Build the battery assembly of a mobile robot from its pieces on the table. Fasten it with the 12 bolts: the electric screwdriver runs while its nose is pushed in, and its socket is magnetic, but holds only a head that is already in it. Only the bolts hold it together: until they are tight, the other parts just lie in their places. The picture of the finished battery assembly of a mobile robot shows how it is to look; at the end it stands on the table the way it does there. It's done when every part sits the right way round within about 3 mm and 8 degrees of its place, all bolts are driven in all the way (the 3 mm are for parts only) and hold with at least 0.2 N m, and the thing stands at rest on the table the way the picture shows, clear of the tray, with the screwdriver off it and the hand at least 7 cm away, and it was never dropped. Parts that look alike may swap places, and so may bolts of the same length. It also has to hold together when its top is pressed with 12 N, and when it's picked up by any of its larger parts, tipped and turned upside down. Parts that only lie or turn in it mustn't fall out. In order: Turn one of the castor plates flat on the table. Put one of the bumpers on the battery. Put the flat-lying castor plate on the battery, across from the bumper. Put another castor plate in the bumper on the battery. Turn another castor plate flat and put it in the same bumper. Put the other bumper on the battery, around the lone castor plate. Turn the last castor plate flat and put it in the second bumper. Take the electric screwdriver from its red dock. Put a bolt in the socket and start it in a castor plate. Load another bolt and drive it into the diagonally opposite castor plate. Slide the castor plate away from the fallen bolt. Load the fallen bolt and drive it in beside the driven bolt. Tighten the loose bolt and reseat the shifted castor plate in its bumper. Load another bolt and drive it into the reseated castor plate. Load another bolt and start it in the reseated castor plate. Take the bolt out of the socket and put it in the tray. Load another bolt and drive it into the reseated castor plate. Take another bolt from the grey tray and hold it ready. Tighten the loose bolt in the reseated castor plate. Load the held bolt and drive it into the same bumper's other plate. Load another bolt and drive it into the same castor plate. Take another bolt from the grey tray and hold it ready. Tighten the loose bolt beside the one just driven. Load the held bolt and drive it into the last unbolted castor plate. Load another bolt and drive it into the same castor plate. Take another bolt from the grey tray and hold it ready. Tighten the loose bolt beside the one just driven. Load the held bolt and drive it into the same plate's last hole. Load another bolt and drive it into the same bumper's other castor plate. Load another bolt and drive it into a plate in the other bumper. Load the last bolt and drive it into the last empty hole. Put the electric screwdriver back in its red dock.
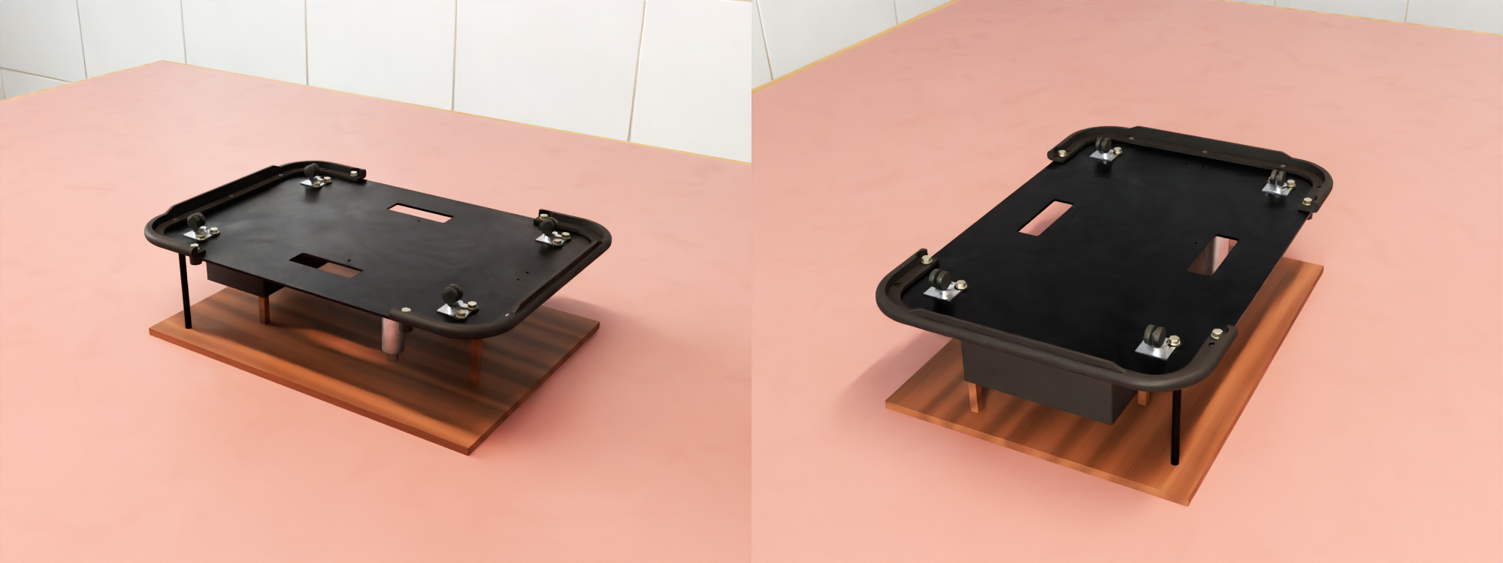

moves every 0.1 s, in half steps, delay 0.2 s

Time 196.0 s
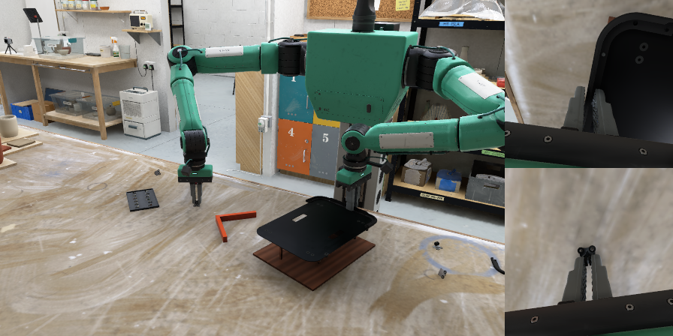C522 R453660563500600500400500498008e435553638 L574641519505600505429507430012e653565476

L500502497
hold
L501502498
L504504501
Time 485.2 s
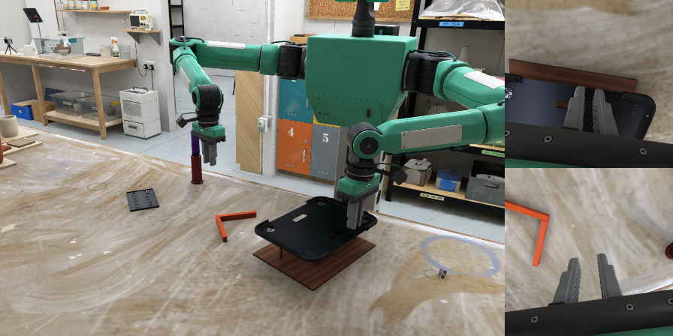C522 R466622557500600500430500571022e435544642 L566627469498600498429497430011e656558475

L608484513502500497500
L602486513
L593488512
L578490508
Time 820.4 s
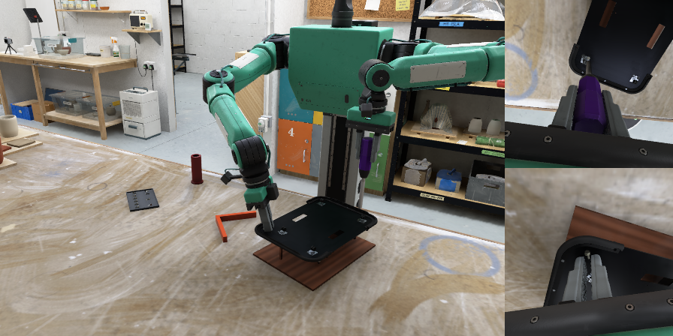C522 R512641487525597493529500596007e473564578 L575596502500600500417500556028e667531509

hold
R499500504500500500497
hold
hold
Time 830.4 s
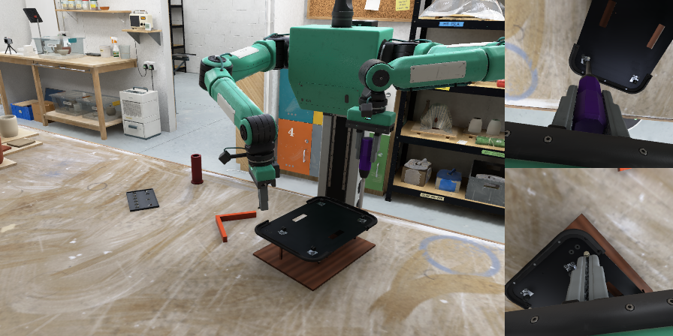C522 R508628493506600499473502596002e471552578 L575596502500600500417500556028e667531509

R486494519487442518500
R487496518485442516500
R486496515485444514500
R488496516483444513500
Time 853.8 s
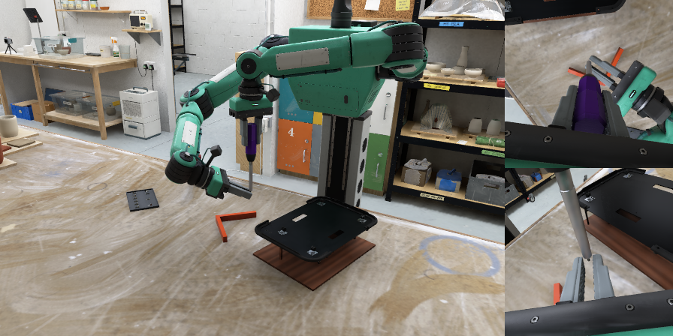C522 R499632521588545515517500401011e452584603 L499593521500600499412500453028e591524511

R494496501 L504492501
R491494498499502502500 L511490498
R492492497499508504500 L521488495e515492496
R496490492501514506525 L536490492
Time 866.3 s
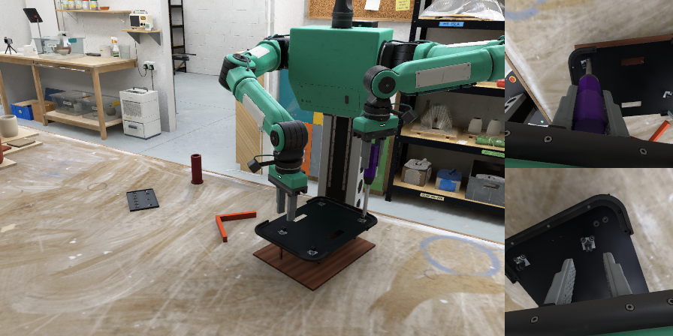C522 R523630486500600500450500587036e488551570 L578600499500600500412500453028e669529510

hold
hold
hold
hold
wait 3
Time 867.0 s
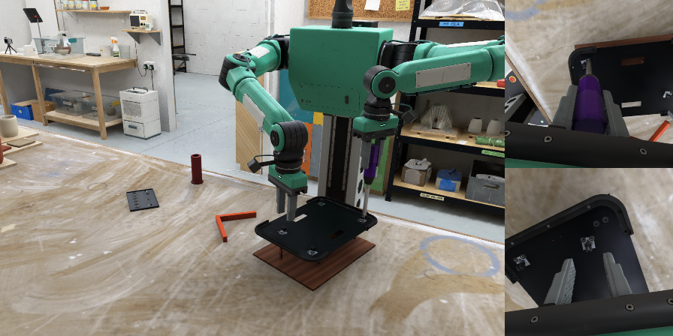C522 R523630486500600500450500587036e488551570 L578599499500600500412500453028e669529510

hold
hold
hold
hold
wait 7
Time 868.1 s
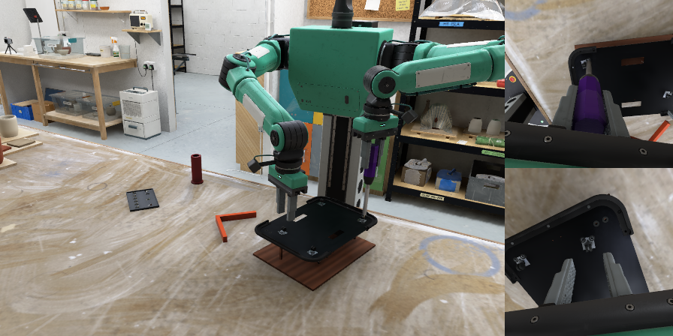C522 R523630486500600500450500587036e488551570 L578600499500600500412500453028e669529510

hold
hold
hold
hold
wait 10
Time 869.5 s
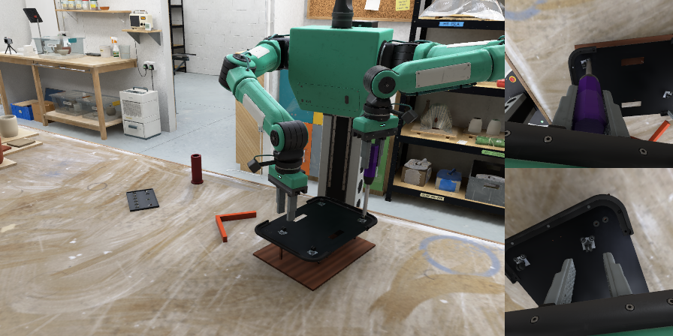C522 R523630486500600500450500587036e488551570 L578599499500600500412500453028e669529510

hold
hold
hold
hold
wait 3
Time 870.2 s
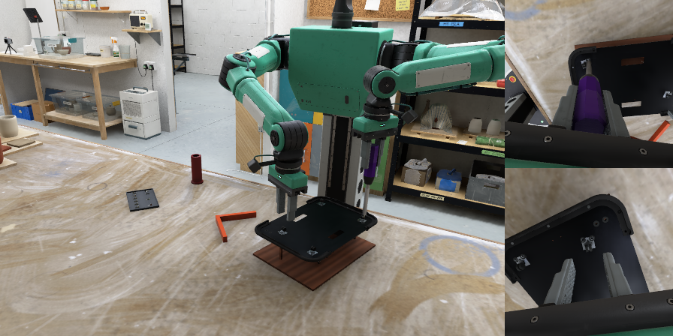C522 R523630486500600500450500587036e488551570 L578600499500600500412500453028e669529510

hold
hold
hold
hold
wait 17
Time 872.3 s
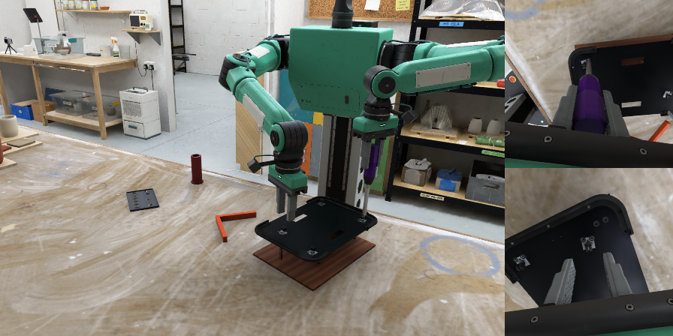C522 R523630486500600500450500587036e488551570 L578599499500600500412500453028e669529510

hold
hold
hold
hold
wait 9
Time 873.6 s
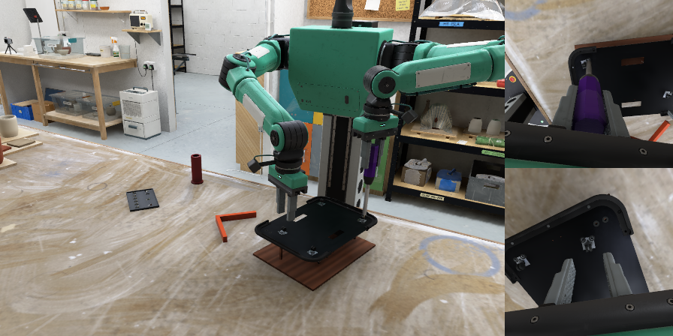C522 R523630486500600500450500587036e488551570 L578600499500600500412500453028e669529510

hold
hold
hold
hold
hold
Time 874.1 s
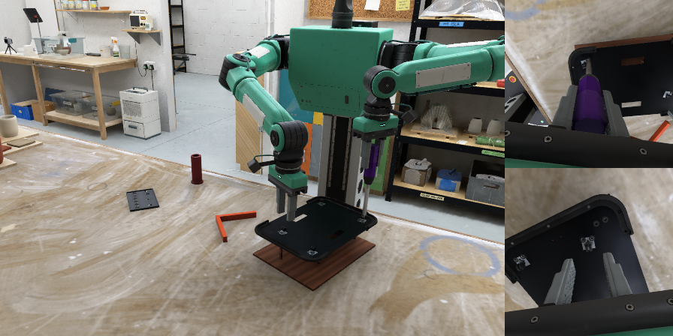C522 R523630486500600500450500587036e488551570 L578599499500600500412500453028e669529510

hold
hold
hold
hold
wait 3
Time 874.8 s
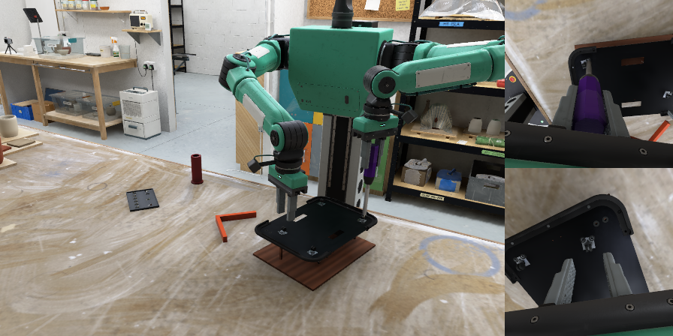C522 R523630486500600500450500587036e488551570 L578600499500600500412500453028e669529510

hold
hold
hold
hold
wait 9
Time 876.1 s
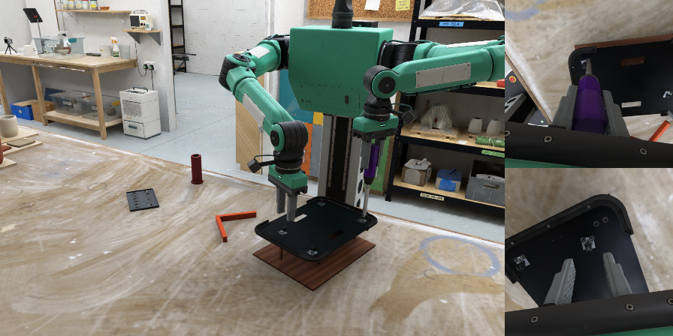C522 R523630486500600500450500587036e488551570 L578600499500600500412500453028e669529510

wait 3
R500500503 L499498504
R500504503 L499500504
R499512504500500500496 L499502504
R499520504 L499506504
R499526504498500499496 L501508506
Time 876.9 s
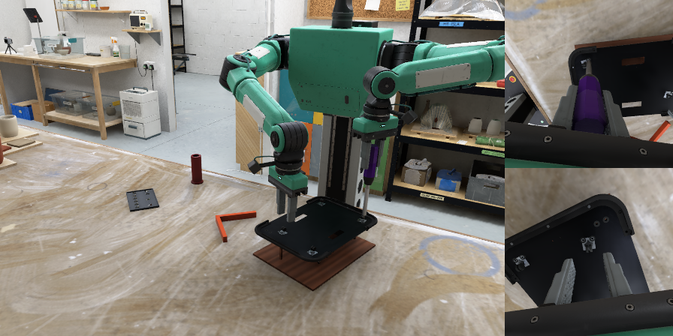C522 R523631486500600500450500587036e489551569 L578600499500600500412500453028e669530510

R499528504 L499508504e494498498
R498526506500500500497 L499506504
R499520504 L500502503
R498514503 L500500503
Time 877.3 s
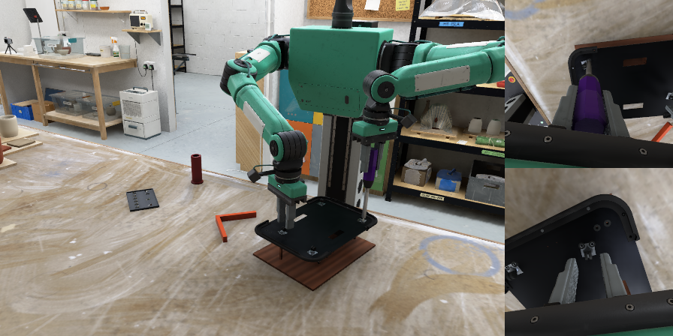C522 R523637486501600500450500587025e489555570 L578603499500600500412500453028e669530510

R499508504 L500500503
L501500506
L502498507
R500498503500500500496
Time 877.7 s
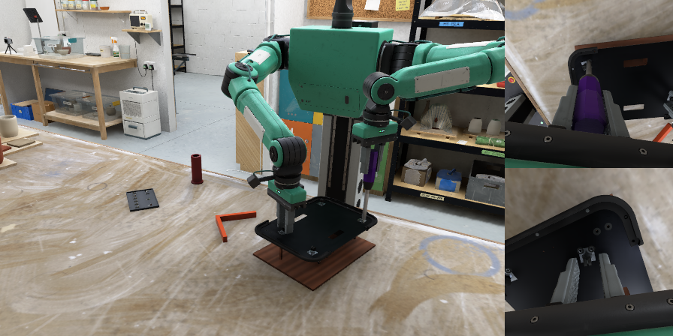C522 R523640486500600500450500587025e490557569 L578603499500600500412500453028e669530510

L498496503
R500498503498500499496 L496496502
hold
R499496504500500500496 L502496501
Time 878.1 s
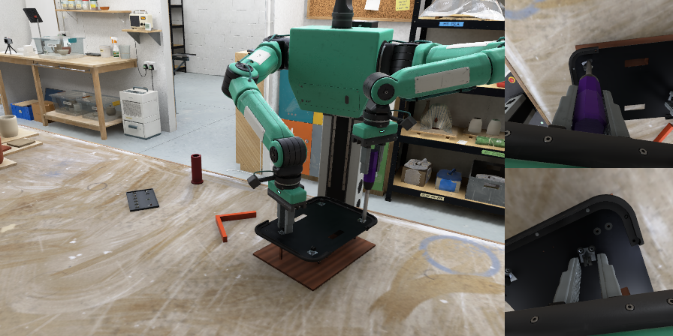C522 R523640486500600500450500587018e490557569 L578604500500600500412500453028e669530510

hold
R499498504499500502496 L499496502
L493496502
R498498503500500500497 L493496502
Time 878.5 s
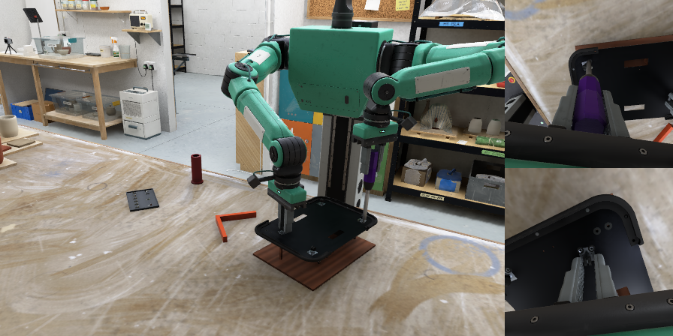C522 R523640486500600500450500587010e490557569 L578604499500600500412500453028e669530510

L499498502
L503498502
hold
hold
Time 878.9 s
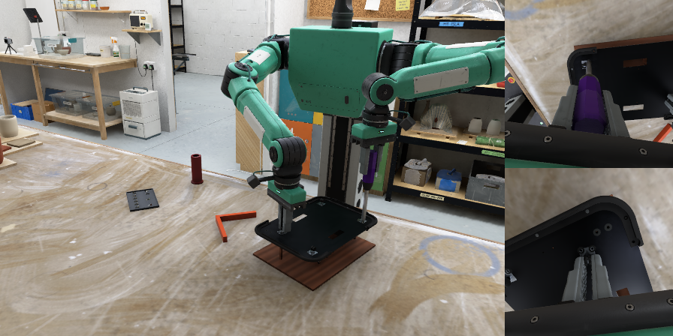C522 R522640486500600500450500587008e490557569 L578604499500600500412500453028e668530510

L495496504
L493496502
L497498500
L502498501
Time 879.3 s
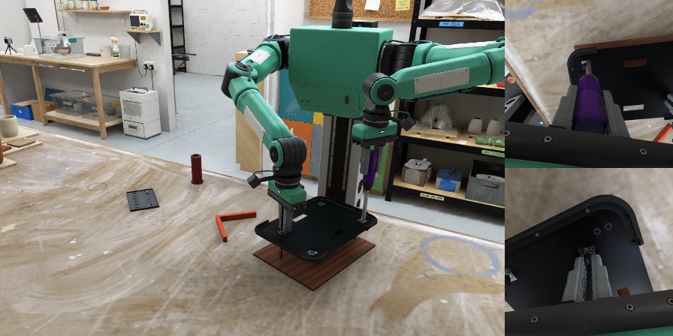C522 R523640486500600500450500587008e490557569 L577604499500600500412500453028e668530510

hold
hold
hold
hold
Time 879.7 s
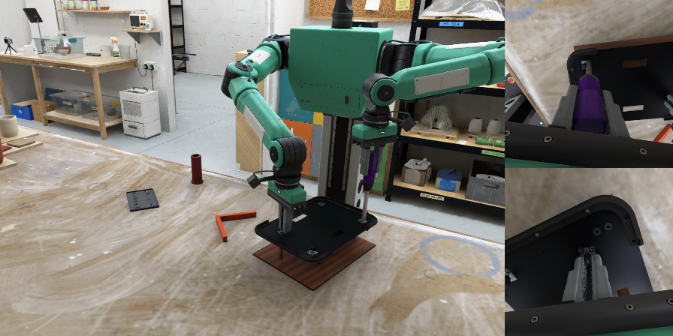C522 R523640486500600500450500587008e490557569 L578604499500600500412500453028e668531510

hold
hold
hold
hold
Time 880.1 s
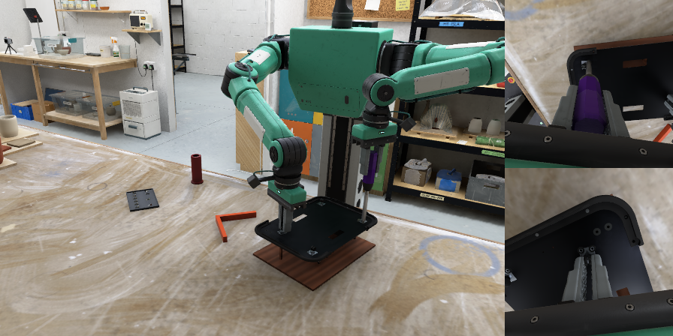C522 R523640486500600500450500587008e490557569 L578604499500600500412500453028e668531510

hold
hold
hold
hold
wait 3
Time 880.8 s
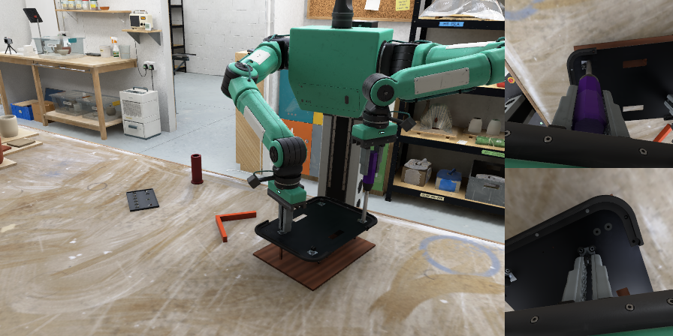C522 R523640486500600500450500587008e490557569 L578604499500600500412500453028e668531510

hold
hold
hold
hold
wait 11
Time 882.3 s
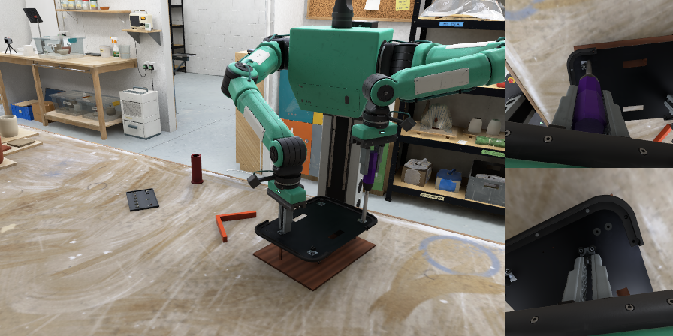C522 R523640486500600500450500587008e490557569 L578604499500600500412500453028e668531510

hold
hold
hold
hold
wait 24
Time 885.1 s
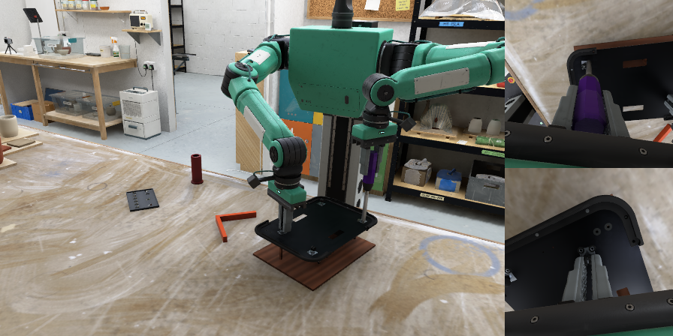C522 R523640486500600500450500587008e490557569 L578604499500600500412500453028e668531510

hold
hold
hold
hold
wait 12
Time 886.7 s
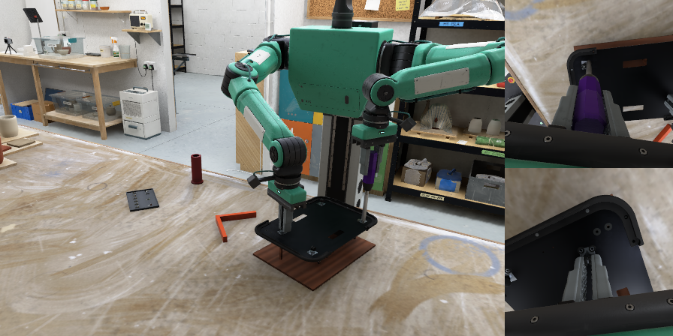C522 R523640486500600500450500587008e490557569 L578604499500600500412500453028e668531510

hold
hold
hold
hold
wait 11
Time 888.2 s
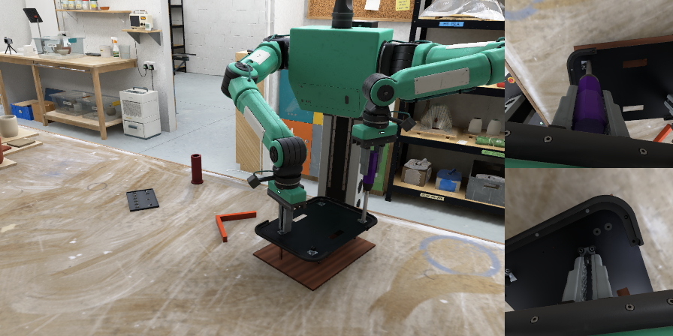C522 R523640486500600500450500587008e490557569 L578604499500600500412500453028e668531510

hold
hold
hold
hold
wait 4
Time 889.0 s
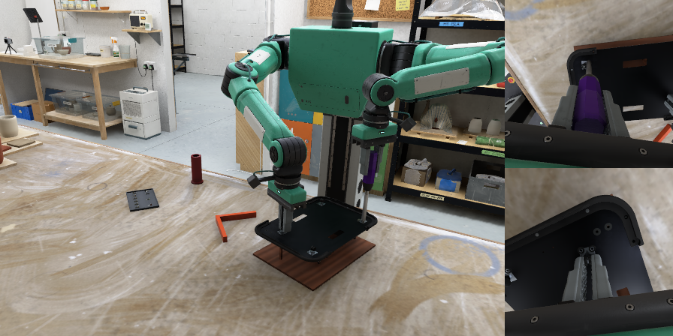C522 R523640486500600500450500587008e490557569 L578604499500600500412500453028e668531510

hold
hold
hold
hold
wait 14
